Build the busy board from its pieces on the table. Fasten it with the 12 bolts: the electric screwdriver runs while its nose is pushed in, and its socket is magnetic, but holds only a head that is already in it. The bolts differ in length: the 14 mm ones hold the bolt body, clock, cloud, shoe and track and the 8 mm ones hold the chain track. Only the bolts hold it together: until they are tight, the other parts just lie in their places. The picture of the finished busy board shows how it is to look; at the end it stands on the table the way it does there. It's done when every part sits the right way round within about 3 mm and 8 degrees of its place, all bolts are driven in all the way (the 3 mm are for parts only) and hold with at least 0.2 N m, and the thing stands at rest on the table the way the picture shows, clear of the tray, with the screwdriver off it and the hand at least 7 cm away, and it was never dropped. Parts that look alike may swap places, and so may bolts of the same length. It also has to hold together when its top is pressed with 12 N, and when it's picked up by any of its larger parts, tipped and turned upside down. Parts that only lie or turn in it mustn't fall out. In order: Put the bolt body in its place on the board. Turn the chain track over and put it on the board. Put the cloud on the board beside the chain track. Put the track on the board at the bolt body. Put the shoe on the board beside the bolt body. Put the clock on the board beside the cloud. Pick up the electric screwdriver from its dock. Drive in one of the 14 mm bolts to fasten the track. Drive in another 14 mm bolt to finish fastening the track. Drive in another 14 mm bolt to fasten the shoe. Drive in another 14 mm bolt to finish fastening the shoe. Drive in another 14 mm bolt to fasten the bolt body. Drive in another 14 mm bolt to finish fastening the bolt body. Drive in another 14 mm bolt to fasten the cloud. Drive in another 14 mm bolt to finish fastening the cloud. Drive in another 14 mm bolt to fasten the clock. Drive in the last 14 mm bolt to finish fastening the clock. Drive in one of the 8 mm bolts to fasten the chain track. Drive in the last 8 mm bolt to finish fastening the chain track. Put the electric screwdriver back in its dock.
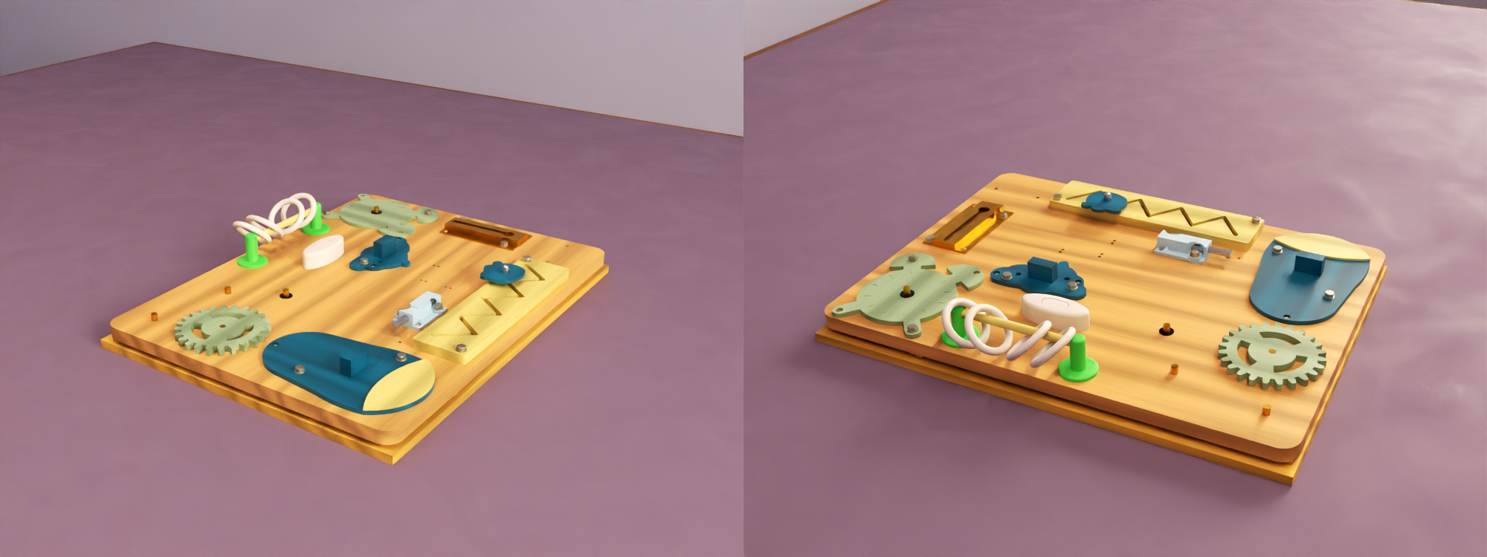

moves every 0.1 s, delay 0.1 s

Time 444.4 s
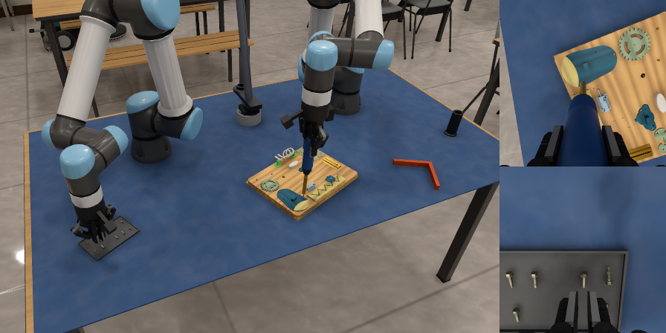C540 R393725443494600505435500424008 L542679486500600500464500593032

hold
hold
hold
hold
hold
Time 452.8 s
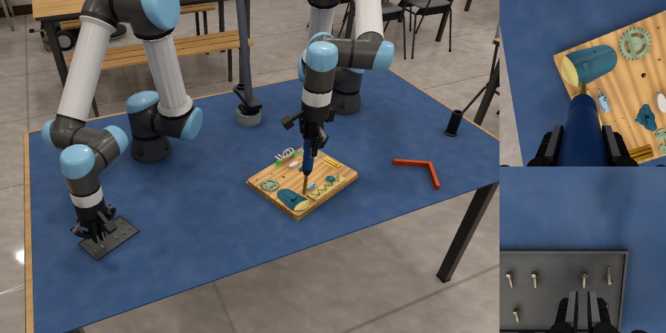C540 R393725443494600505435500424008 L542680486500600500464500593032

L500503500
L500504500
L500503500
L500504500
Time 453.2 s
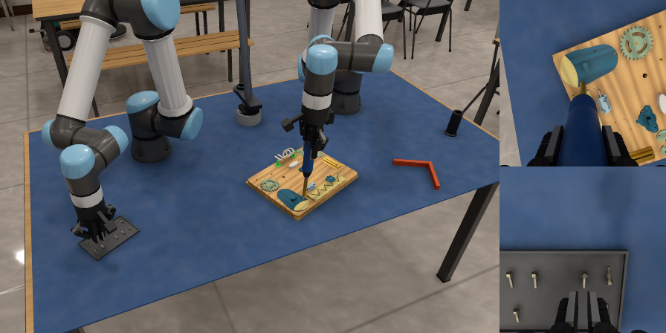C540 R393725443494600505435500424008 L543682486500600500464500593032

L500503500
L500503500
L500503500
L500504500
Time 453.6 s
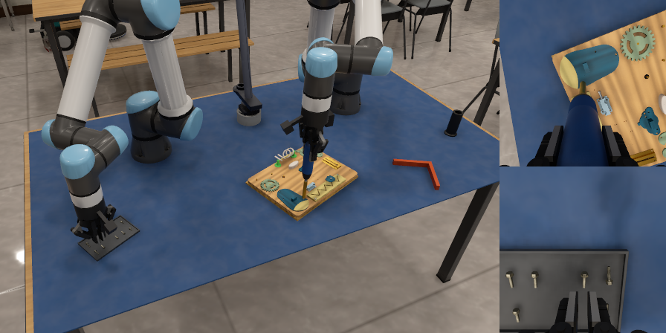C540 R393725443494600505435500424008 L543684486499600500464500593032

L500506500
L500506501
L500506501
hold
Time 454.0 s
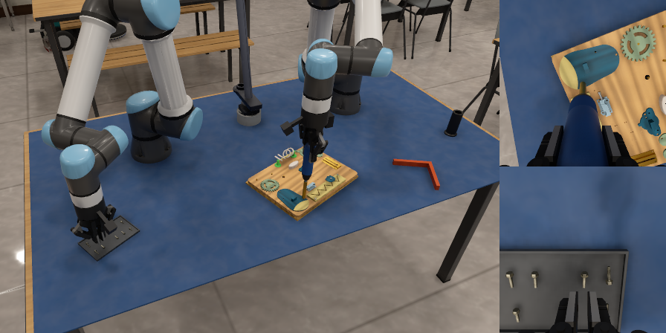C540 R393725443494600505435500424008 L543684486499600500464500593032

hold
hold
hold
hold
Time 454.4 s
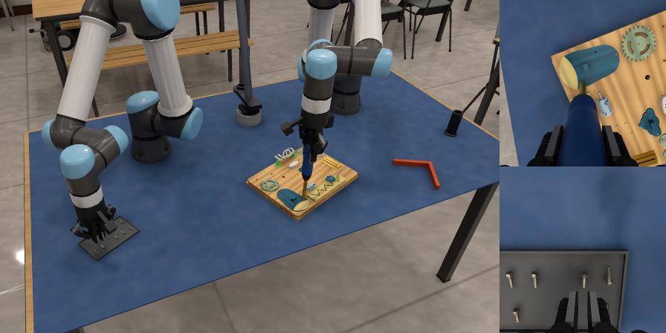C540 R393725443494600505435500424008 L542685486499600500464500593032

L500505500
L500506500
hold
R500502500
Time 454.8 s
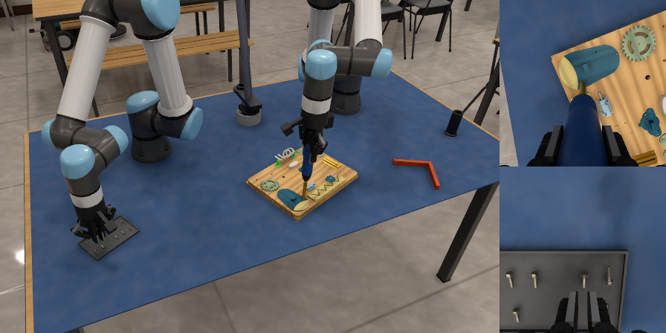C540 R393725443494600505435500424008 L542685486500600500464500593032

R500506499
R500508499 L500506501
R500508499
R500506499
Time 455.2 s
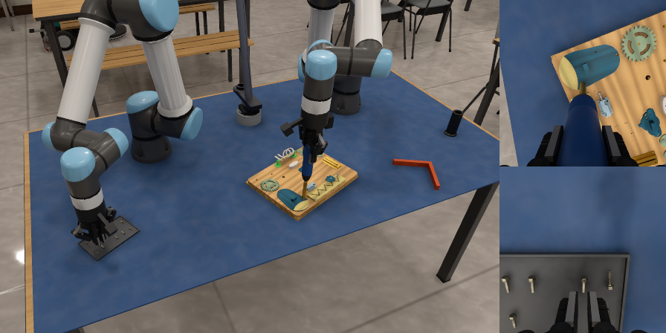C540 R393727442494600505435500424008 L542685486500600500464500593032

R500505499
R500504500
hold
L500506500
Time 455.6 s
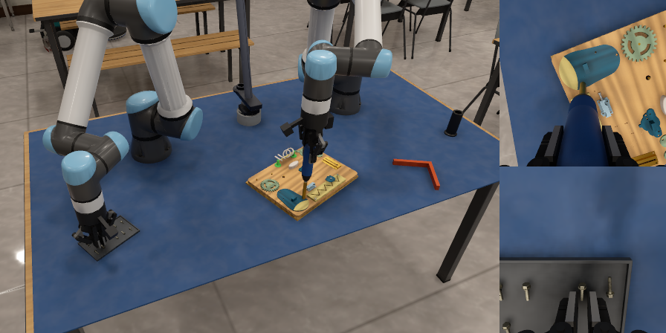C540 R393729442494600505435500424008 L542685486500600500464500593032

R500500500500500500503
R500500500500500500503
hold
R500501500500500500497
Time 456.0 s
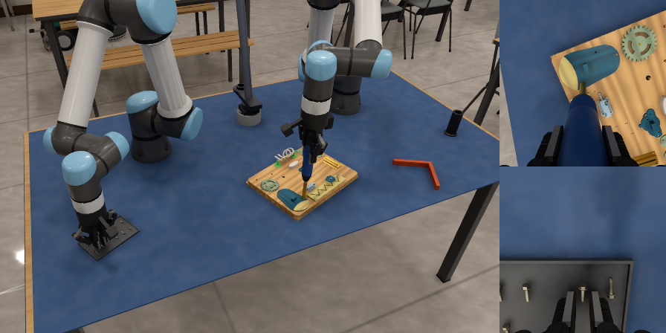C540 R393729442494600505435500424011 L542686486500600500464500593032

hold
hold
hold
L500506500
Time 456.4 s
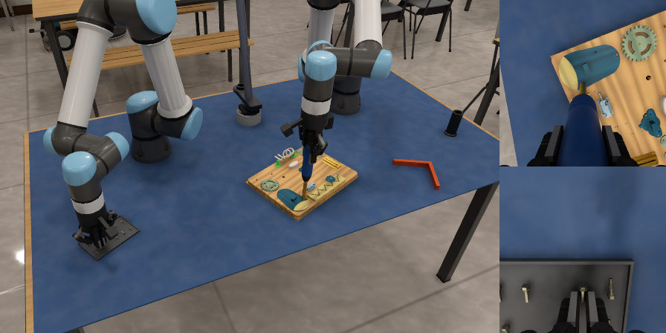C540 R393730442494600505435500424006 L542686486500600500464500593032

hold
hold
hold
hold
